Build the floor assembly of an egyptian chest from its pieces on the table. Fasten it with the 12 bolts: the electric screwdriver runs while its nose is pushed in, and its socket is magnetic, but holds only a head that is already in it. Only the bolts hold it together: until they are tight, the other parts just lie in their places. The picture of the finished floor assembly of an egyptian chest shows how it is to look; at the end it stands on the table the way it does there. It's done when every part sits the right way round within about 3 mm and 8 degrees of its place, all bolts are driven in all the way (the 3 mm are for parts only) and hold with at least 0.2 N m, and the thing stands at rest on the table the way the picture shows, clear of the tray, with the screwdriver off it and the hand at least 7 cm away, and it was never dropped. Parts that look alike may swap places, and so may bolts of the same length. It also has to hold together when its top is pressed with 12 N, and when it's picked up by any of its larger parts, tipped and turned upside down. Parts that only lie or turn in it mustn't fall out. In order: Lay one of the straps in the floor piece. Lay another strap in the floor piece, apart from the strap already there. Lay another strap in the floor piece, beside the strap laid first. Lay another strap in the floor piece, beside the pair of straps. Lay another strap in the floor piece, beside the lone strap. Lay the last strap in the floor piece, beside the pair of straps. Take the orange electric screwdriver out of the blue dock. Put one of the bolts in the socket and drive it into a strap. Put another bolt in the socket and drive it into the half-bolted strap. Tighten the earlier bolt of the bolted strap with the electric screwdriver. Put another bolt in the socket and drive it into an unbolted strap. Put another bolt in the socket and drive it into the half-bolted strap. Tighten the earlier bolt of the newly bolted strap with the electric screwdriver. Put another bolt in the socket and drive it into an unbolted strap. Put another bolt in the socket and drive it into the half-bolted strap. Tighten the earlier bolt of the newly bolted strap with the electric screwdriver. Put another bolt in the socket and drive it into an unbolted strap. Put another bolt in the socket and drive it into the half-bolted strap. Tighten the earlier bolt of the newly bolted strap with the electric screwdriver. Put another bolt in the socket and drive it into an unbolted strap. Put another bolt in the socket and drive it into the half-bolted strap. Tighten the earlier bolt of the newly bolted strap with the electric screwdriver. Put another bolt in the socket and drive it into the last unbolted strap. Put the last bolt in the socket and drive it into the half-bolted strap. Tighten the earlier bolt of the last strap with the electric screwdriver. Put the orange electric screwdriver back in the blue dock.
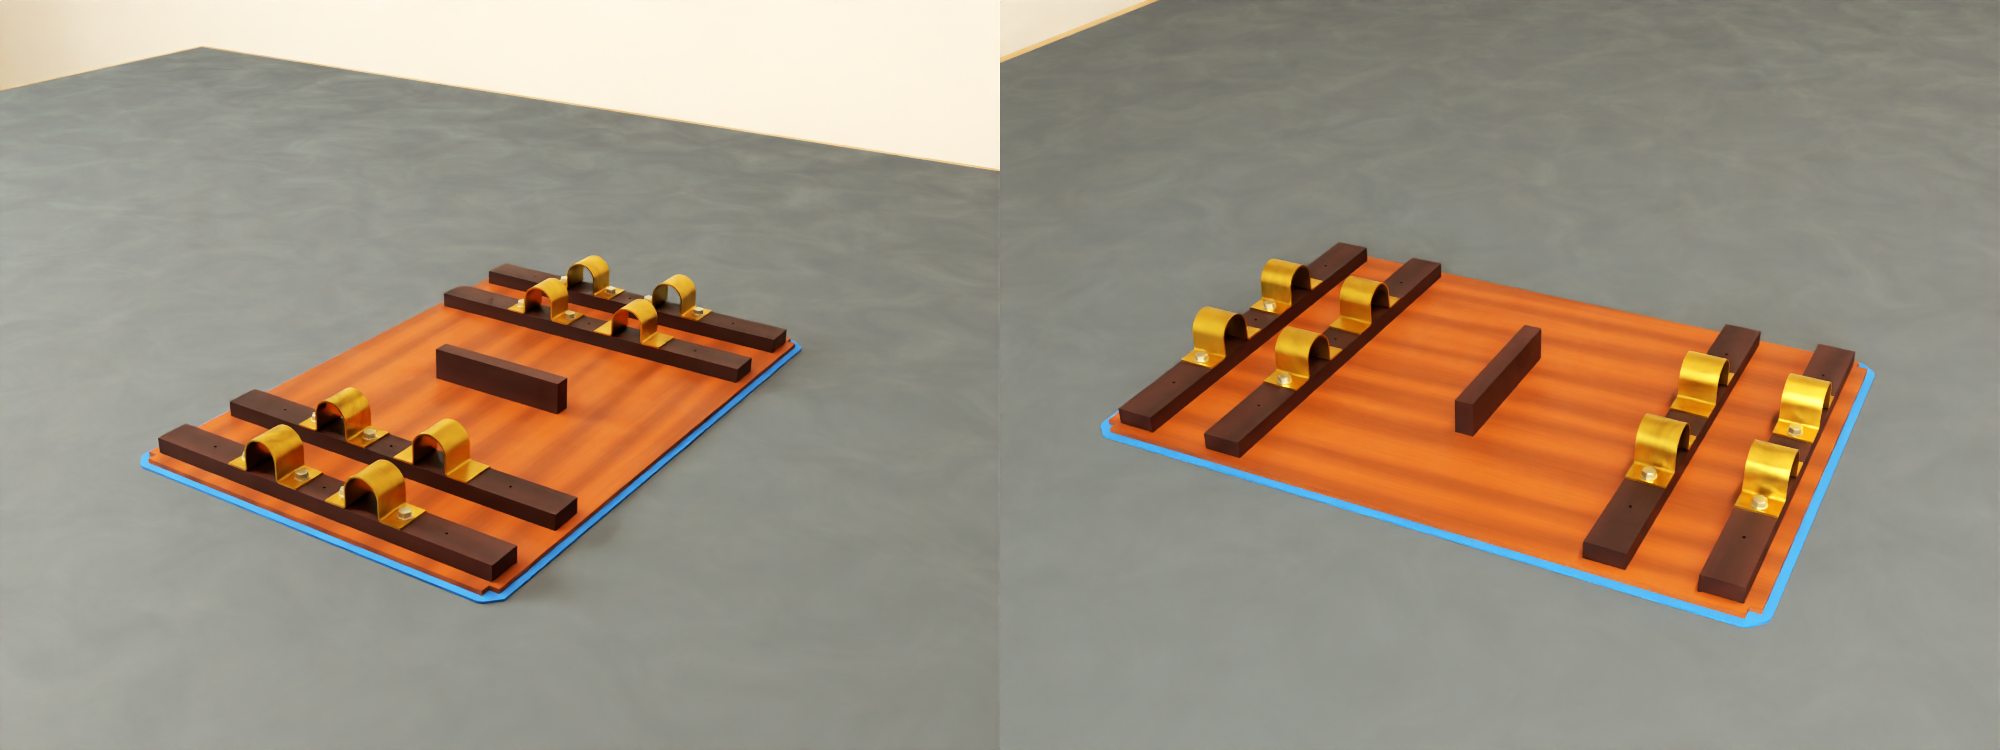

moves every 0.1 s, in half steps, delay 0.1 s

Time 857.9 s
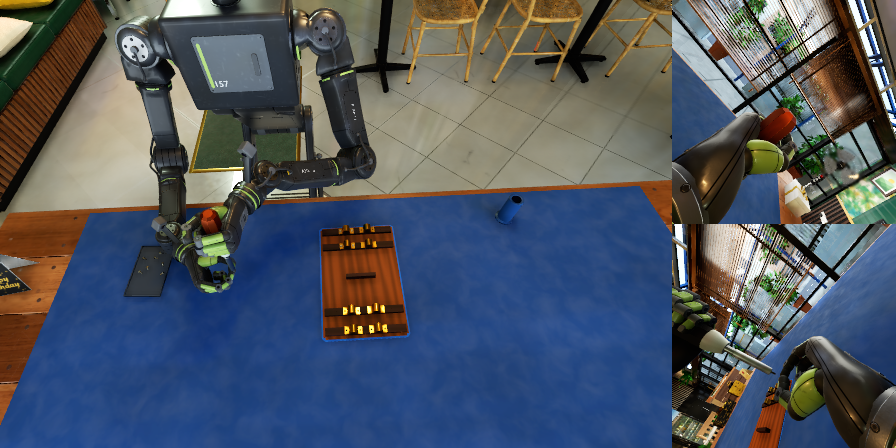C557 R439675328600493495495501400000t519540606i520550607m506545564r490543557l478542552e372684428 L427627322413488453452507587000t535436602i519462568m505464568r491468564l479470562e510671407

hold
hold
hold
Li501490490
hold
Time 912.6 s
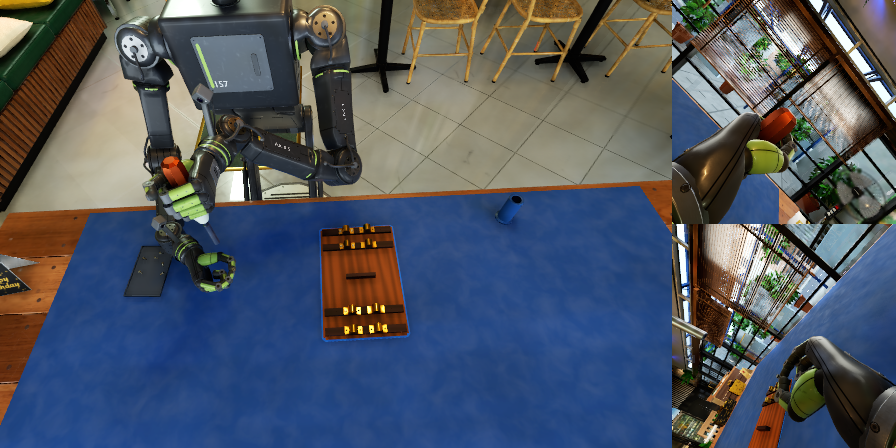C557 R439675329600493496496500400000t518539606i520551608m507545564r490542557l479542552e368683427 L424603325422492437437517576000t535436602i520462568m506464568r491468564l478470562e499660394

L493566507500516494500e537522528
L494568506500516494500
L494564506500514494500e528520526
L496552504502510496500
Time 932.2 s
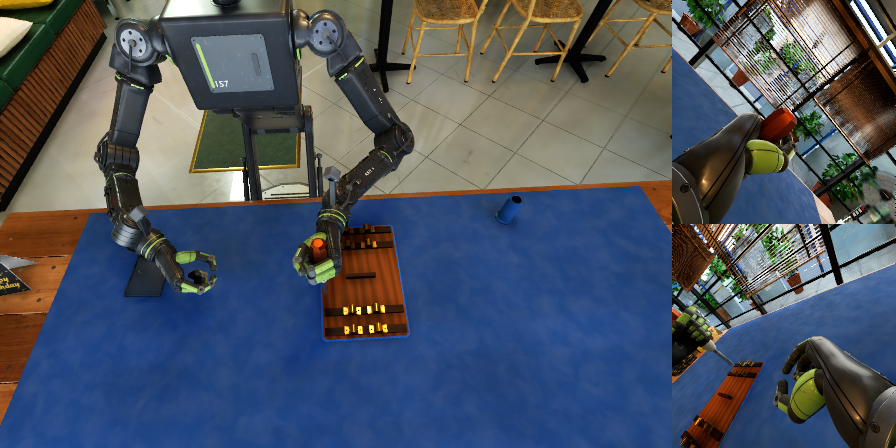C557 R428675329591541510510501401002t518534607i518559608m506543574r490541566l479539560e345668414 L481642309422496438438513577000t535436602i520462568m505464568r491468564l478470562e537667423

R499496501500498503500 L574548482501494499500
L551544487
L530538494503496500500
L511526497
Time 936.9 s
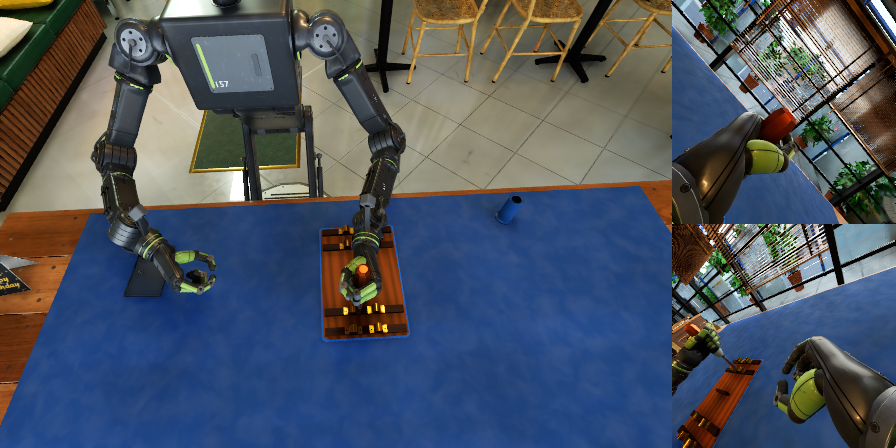C557 R428675329590543510511501401002t518534607i518559608m506543574r490541566l479539560e344668414 L496656305425496434434511574000t535436602i520462568m505464568r490468564l478470562e533672427

hold
hold
Lr499489489l500490484
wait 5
Li501490490
hold
hold
Ll499489485
L499498501
L499502501
L497506503
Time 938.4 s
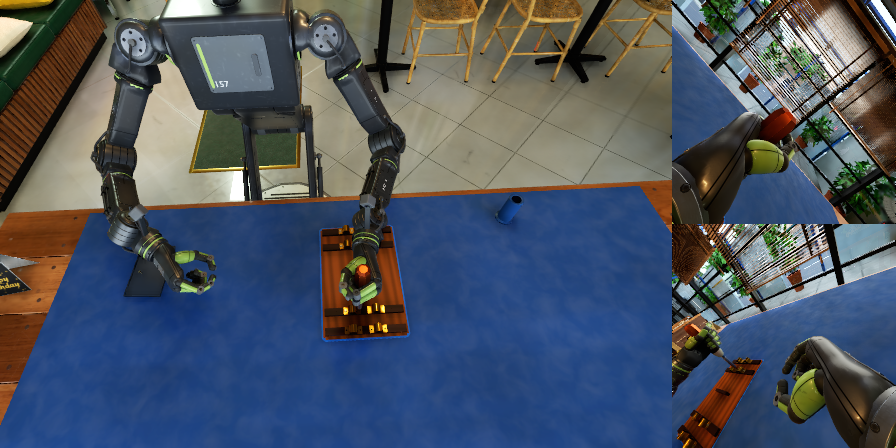C557 R428675329590543510511501401002t518534607i518559608m506543574r490541566l479539560e344668414 L496657305425496434434511574000t535436602i520463568m505464568r491468564l478470562e533672427

L497508503
L499508501
L499508501r499488489
L499506501
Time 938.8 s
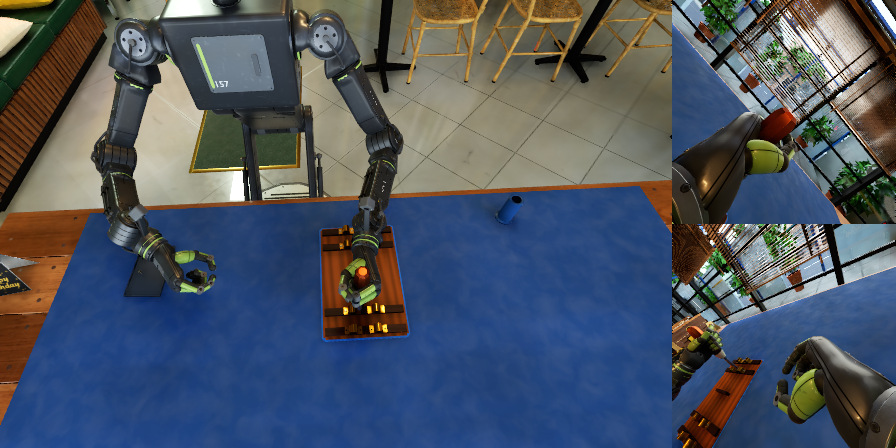C557 R428675329590543510511501401002t518534607i518559608m506543574r490541566l479539560e344668414 L496659305425496434434511574000t535436602i520463568m505464568r491468564l478470562e531673428

L499504501
L500500500l500489485
hold
L500496503
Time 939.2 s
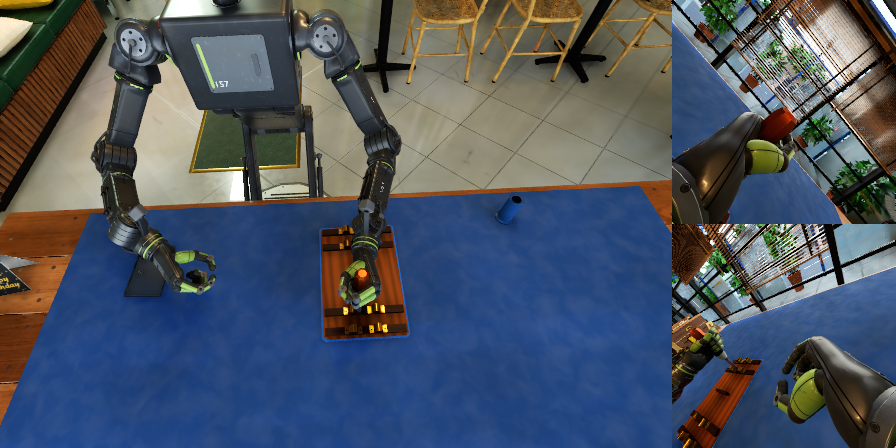C557 R428675329590543510511501401002t518534607i518559608m506543574r490541566l479539560e344668414 L496660304425496434434511574000t535436602i520462568m505464568r491468564l479470562e530674428

L498498504
hold
L497498503
L496498501
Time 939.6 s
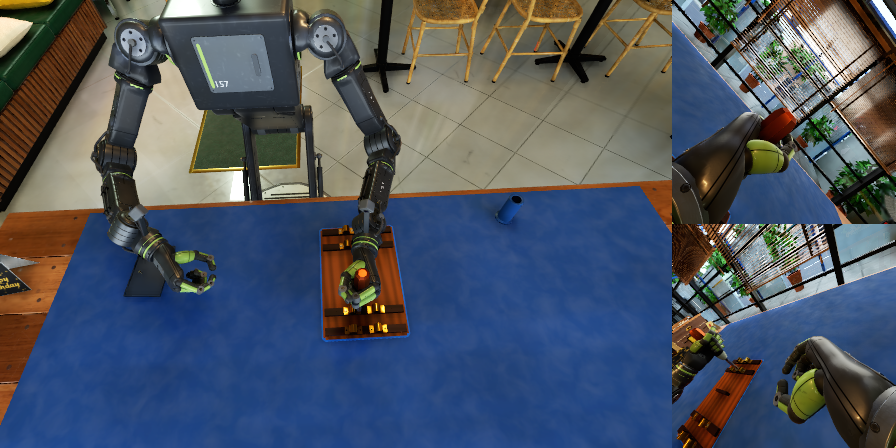C557 R428675329590543510511501401002t518534607i518559608m506543574r490541566l479539560e344668414 L496661305425496434434511574000t535436602i520462568m505464568r491468564l479470562e530674428

hold
L497496500
L499496499
hold
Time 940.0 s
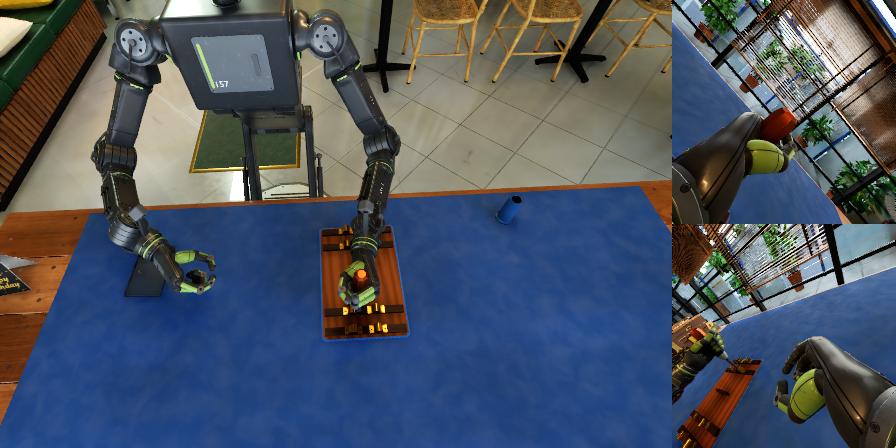C557 R428675329590543510511501401002t518534607i518559608m506543574r490541566l479539560e344668414 L495661304425496434434511574000t535436602i520462568m505464568r491468564l479470562e529674428

L500498503
L500498506
Ll499490486
hold
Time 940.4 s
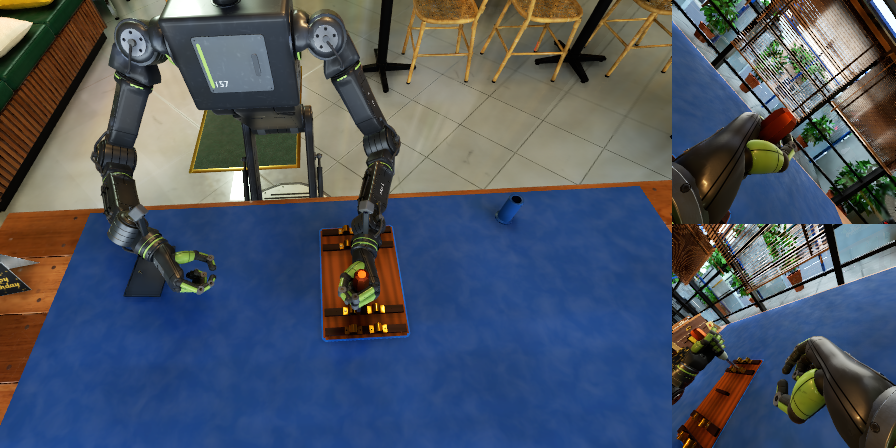C557 R428675329590543510511501401002t518534607i518559608m506543574r490541566l479539560e344668414 L496661305425496434434511574000t535436602i520462568m505464568r491468564l479470562e529674428

L500496503
hold
hold
L498498504i500490490
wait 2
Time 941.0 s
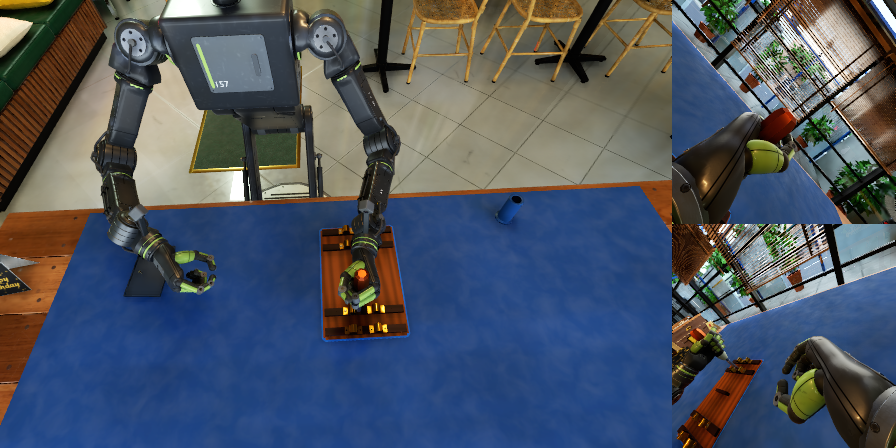C557 R428675329590543510511501401002t518534607i518559608m506543574r490541566l479539560e344668414 L496661305425496434434511574000t535436602i520462568m505464568r491468564l478470562e529674428

hold
hold
Li501491489
hold
hold
Li502490490
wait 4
Ll500490485
hold
hold
L500496500
Lr498488490
L501496501
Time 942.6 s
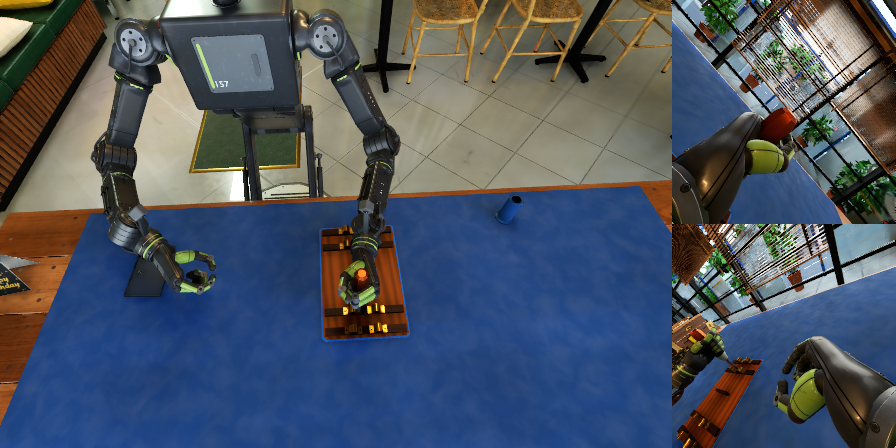C557 R428675329590543510511501401002t518534607i518559608m506543574r490541566l479539560e344668414 L496661305425496434434511574000t535436602i520462568m505464568r491468564l478470562e529674428

hold
L501498504
L500498506
hold
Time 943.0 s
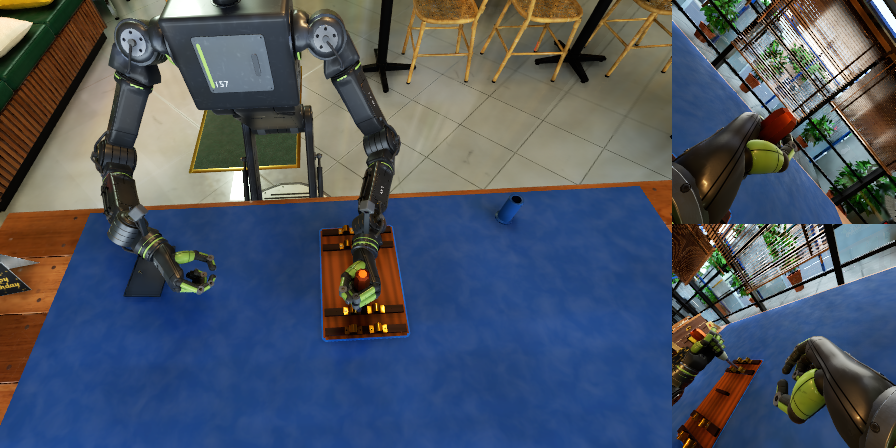C557 R428675329590543510511501401002t518534607i518559608m506543574r490541566l479539560e344668414 L496661305425496434434511574000t535436602i520462568m505464568r491468564l478470562e529674428

L497498503r499489489
L496498501i501491489
hold
L499498499
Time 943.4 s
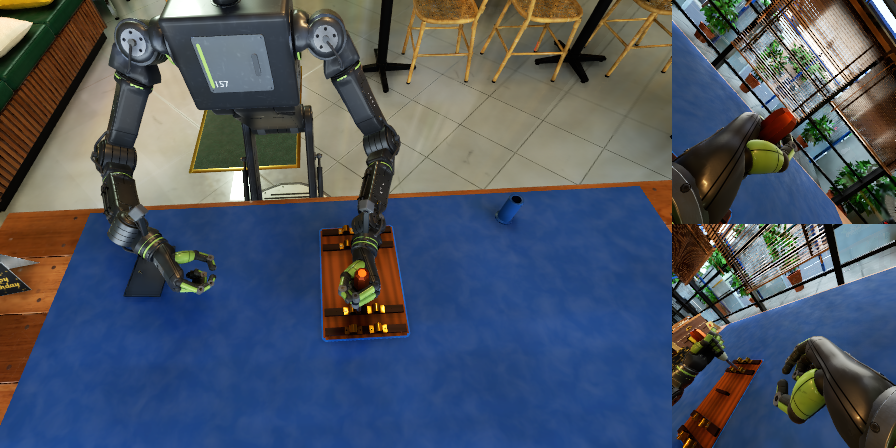C557 R428675329590543510511501401002t518534607i518559608m506543574r490541566l479539560e345668414 L496661305425496434434511574000t535436602i520463568m505464568r491468564l478470562e529674428

hold
L501496501499502499500
hold
hold
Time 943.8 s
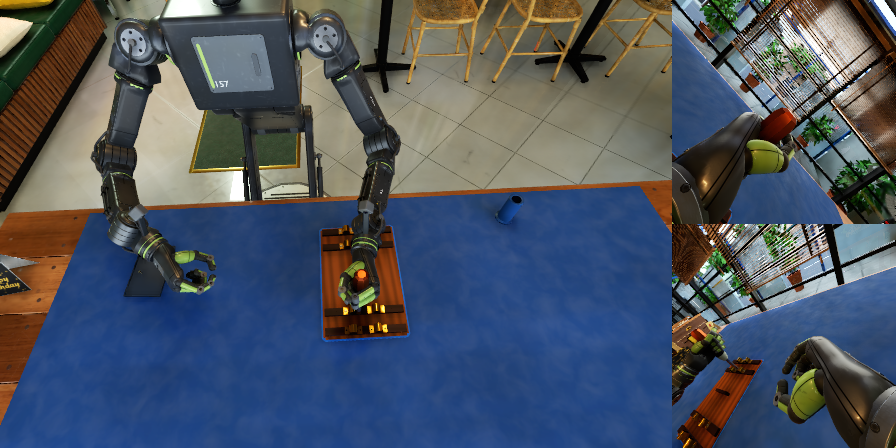C557 R428675329590543510511501401002t518534607i518559608m506543574r490541566l479539560e345668414 L496661305425497434434511575000t535436602i520463568m505464568r491468564l478470562e530674428

hold
L500498503i501490490
hold
L499498501
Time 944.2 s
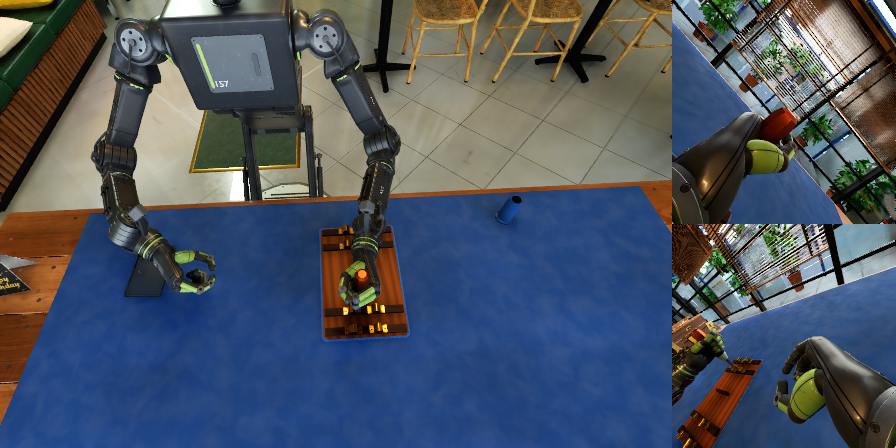C557 R428675329590543510511501401002t518534607i518559608m506543574r490541566l479539560e345668414 L496661305425496434434511575000t535436602i520462568m505464568r491468564l478470562e530674428

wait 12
Lr499489488
Ll499490485
hold
L499500501
L500502500
L500506500
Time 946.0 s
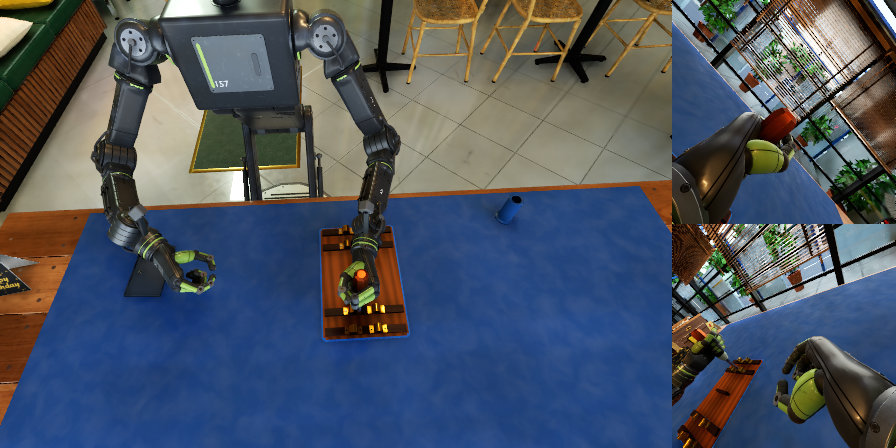C557 R428675329590543510511501401002t518534607i518559608m506543574r490541566l479539560e345668414 L495662305425497434434511575000t535436602i520462568m505464568r491468564l478470562e530674428

L500508500
L500508500r498489489
L500508500
L500506500499500501500
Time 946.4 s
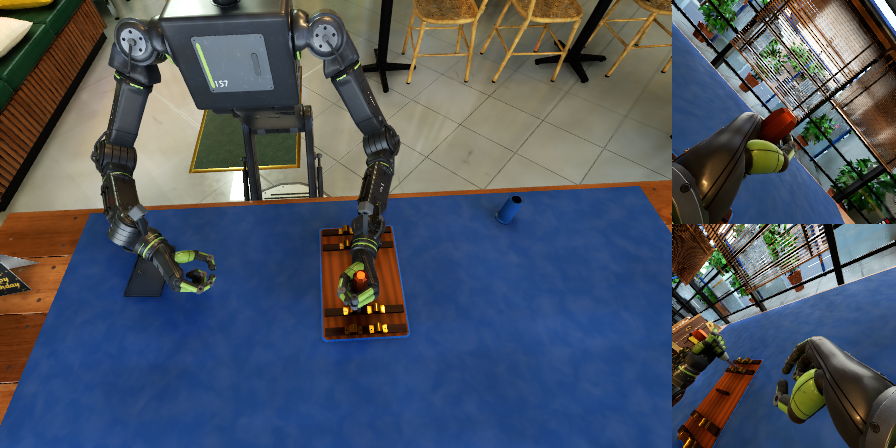C557 R428675329590543510511501401002t518534607i518559608m506543574r490541566l479539560e345668413 L495662305425497434435511575000t535436602i520462568m506464568r491468564l478470562e529674428

L501506501
hold
Ll500489485
hold
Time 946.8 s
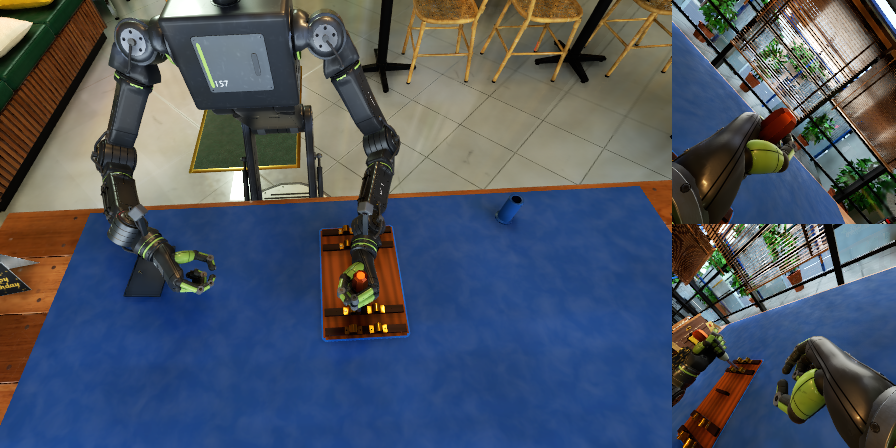C557 R428675329590543510511501401002t518534607i518559608m506543574r490541566l479539560e345668413 L495663305425498434434511575000t535436602i520462568m506464568r491468564l478470562e529674428

hold
hold
hold
L501504501
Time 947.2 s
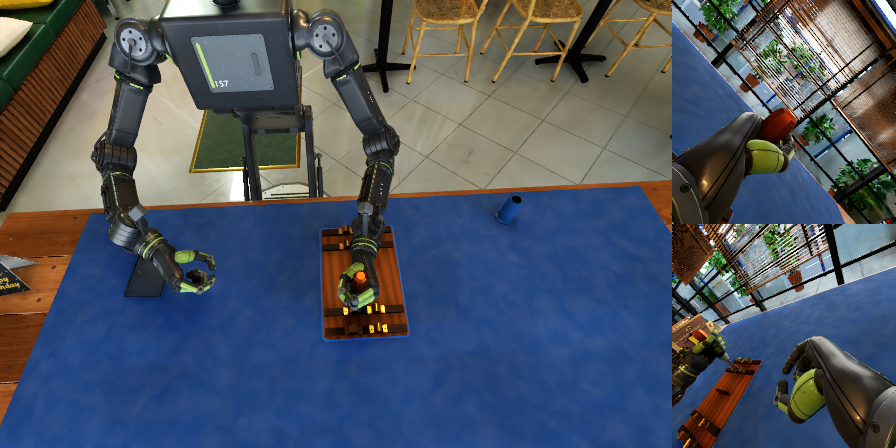C557 R428675329590543510511501401002t518534607i518559608m506543574r490541566l479539560e345668413 L495663305425498434434511575000t535436602i520462568m506464568r491468564l479470562e529674428

L501502501r499488489
L501498501
L501496501
hold
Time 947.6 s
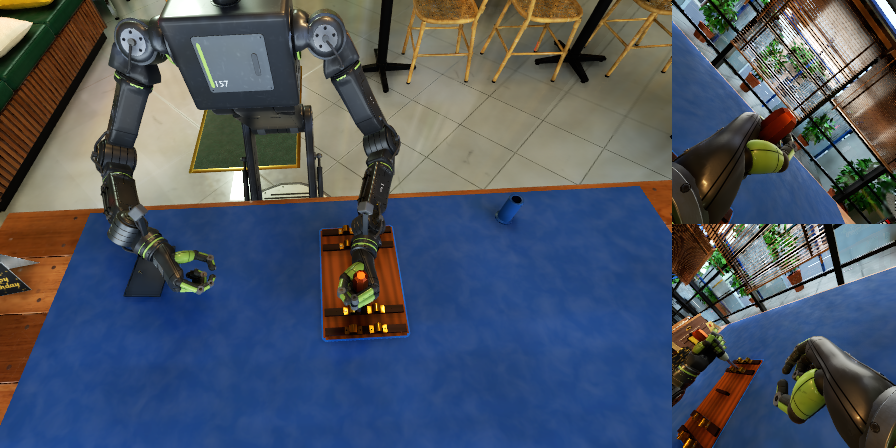C557 R428675329590543510511501401002t518534607i518559608m506543574r490541566l479539560e345668413 L495662304425497434434511575000t535436602i520462568m506464568r491468564l479470562e529674428

hold
hold
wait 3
Ll499490485
hold
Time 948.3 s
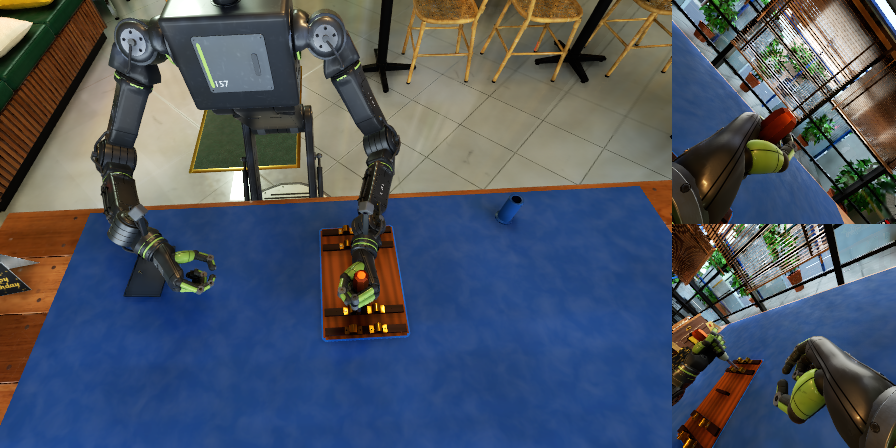C557 R428675329590543510511501401002t518534607i518559608m506543574r490541566l479539560e345668413 L495662305425497434434511575000t535436602i520462568m506464568r491468564l478470562e529674428

hold
hold
hold
hold
hold
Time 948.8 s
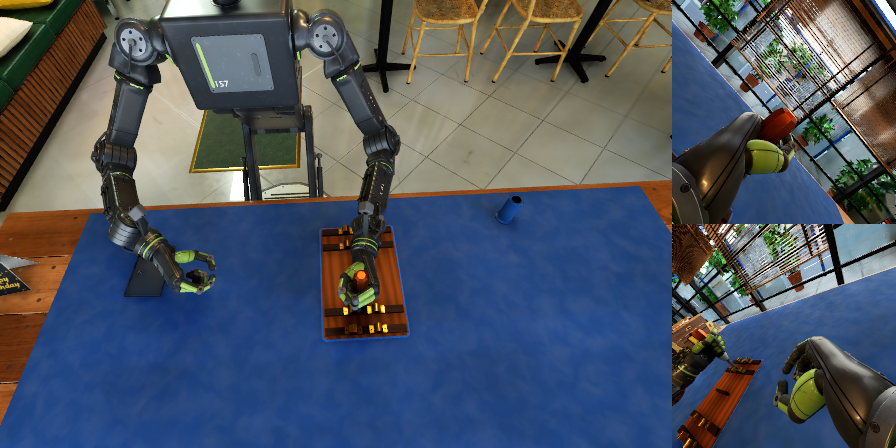C557 R428675329590543510511501401002t518534607i518559608m506543574r490541566l479539560e345668413 L495662305425497434434511575000t535436602i520462568m506464568r491468564l478470562e529674428

Li501491489
hold
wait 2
Rt500499500i500501500
R491500505500500503500t500490501i499510499 Lm500490491
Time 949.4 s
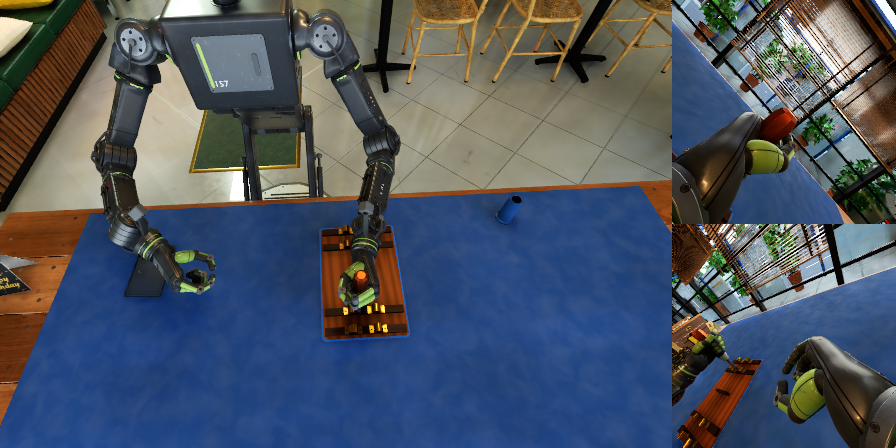C557 R428675329590543510511501401002t518534607i518559608m506543574r490541566l479539560e345668413 L495662305425497434434511575000t535436602i520463568m505464568r491468564l478470562e529674428

R479504509500498508500t500492500i499507499
R459508517500496517500t499490499i498510499 L501502501
R436512525501492524500t498491500i498510501 L500506500
R420516532501490530500t498490501i498511501 L500508500
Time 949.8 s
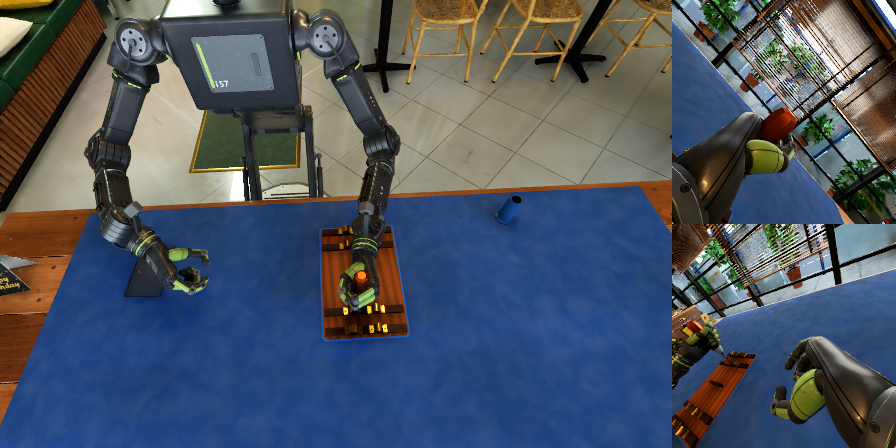C557 R421677331585551512513502401017t517524606i517570607m506543574r490541566l479539560e341666415 L496662304425497434434511575000t535436602i520463568m506464568r491468564l478470562e529674428

R411518535499490534500t498490508i498514512 L500508500
R411518535499490534500t499492506i499508508 L500508500
R414518535499490534500t500491511i500513513 L500508500
R414518535498490535500t501488511i501507508 Ll500489485
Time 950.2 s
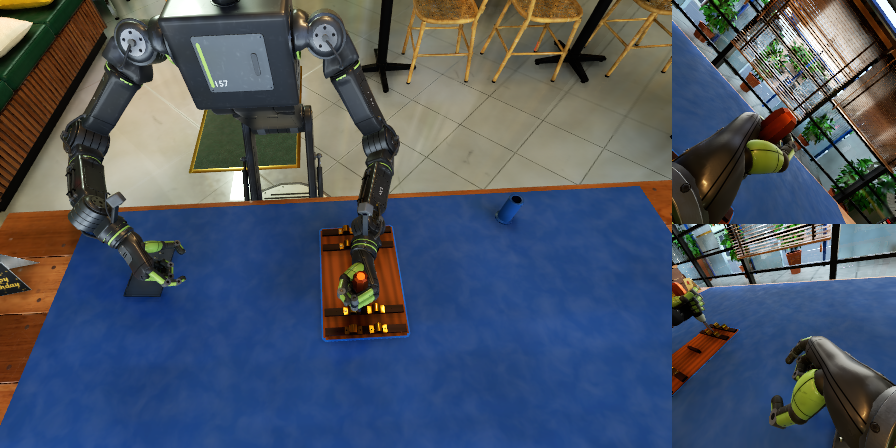C557 R401682339570570517519505402036t515512613i515584618m506543574r490541566l479539560e328658420 L495663304425498434434511575000t535436602i520463568m506464568r491468564l478470562e529674428

R413520536498488535500t501490509i501505505 Lr499488490
R414520535499488534500t502494504i500501501e455450529 Li501490490
R413520536498490535500t500499501
R413518536498490535500t499499500 Lm499490490r498489489
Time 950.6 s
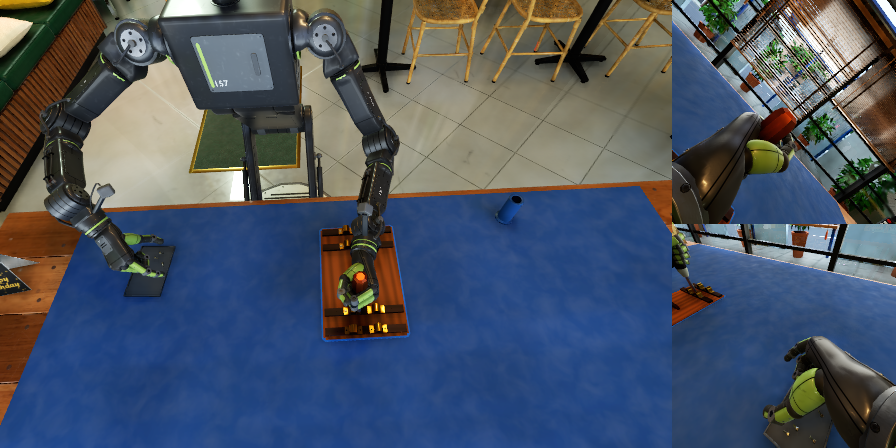C557 R379688347544587521525510404052t517501624i515593625m506543574r490541566l479539560e316645428 L495663304425498434434511575000t535436602i520462568m506464568r491468564l479470562e529674428

R414520535496490534500
R426522529498490530500t499499500
R443524524498492524500
R464522517498496516500 L503506500
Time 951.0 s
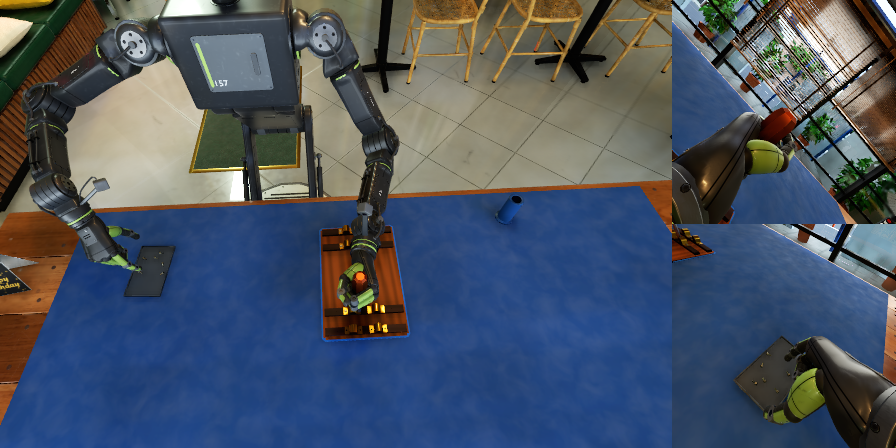C557 R362693354523595521529514405053t515500624i515593625m506543574r490541566l479539560e310637434 L495663304425498434434511575000t535436602i520462568m505464568r491468564l479469562e529674428

R483514508498498507500 Li501491489l499490485
R497508503
R501504501
hold
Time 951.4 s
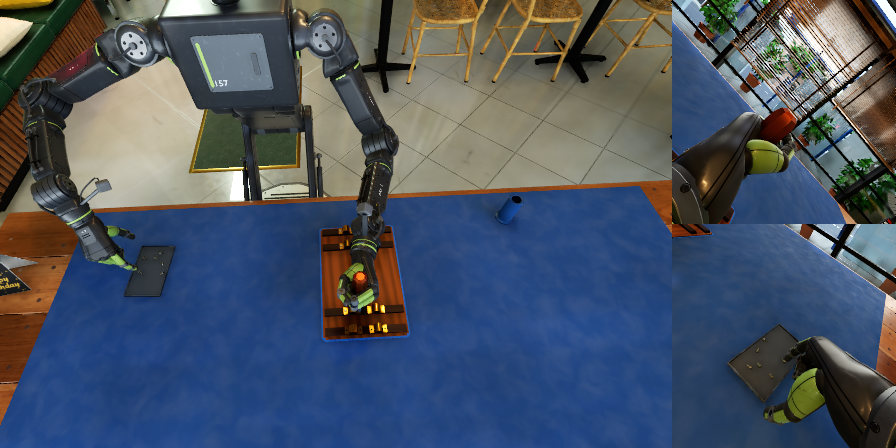C557 R359696355520596521530514406053t515500624i515593625m506543574r490541566l479539560e310636436 L495663304425498434434511575000t535436602i520462568m505464568r491468564l478470562e529674428

Lm500491490
L503504500
L504502502497498503500
L506498500497494503500
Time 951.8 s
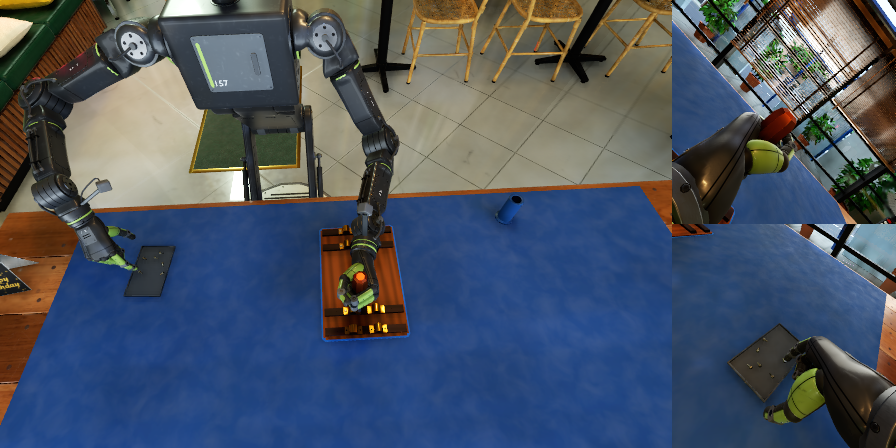C557 R359696355520596521530514406053t515500624i515593625m506543574r490541566l479539560e310636436 L495663304425498434434511574000t535436602i520462568m505464568r491468564l478470562e528675428

L506496500499492501500
L506492500499494501500
L504488502497496500500r499489488
L503484503497498500500
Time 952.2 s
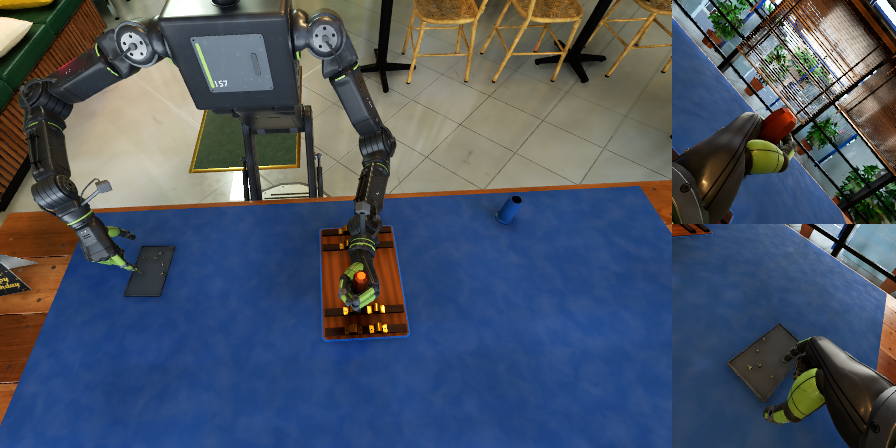C557 R359696355520596521530514406053t515500624i515593625m506543574r490541566l479539560e310637436 L496662304429497430430511571000t535436602i520462568m505464568r491468564l478470562e526676428

L503482503
L501488501l500490485
hold
hold
